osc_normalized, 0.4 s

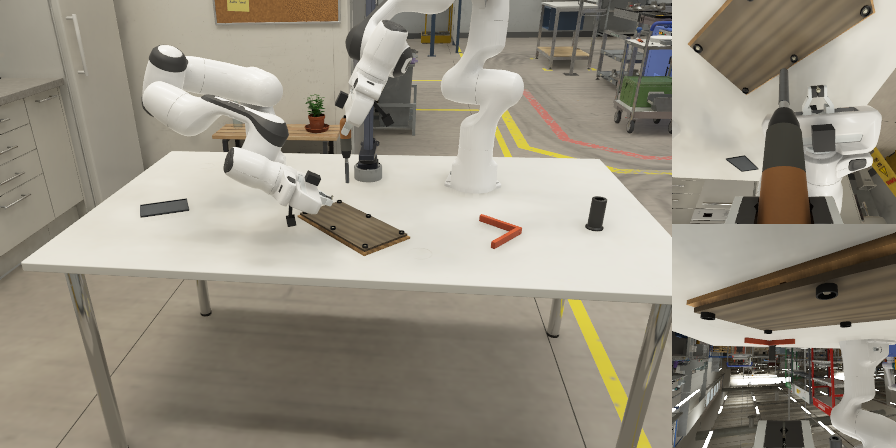R 499 -67 877, -24 85 -46, -96 -27 0, 2. L 434 -23 1058, 8 -44 -89, 99 15 1, 30. Camera 1842 160 1439, -90 -14 -42, -14 99 -3

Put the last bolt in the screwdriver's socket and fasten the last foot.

[-0.029, 0.099, 0.000, 0.004, 0.005, -0.009, 1.00, 0.306, 0.000, 0.076, -0.058, 0.000, 0.332, 1.00]
